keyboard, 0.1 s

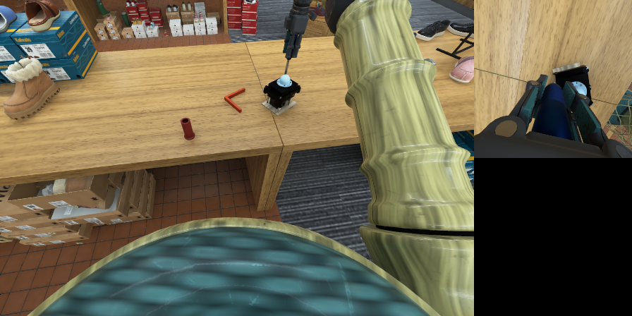R 239 429 904, -2 100 1, 12 2 -99, 31. Base. Camera 656, 0 81 59, 100 0 0

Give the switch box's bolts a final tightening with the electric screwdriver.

> d1 r4 x31
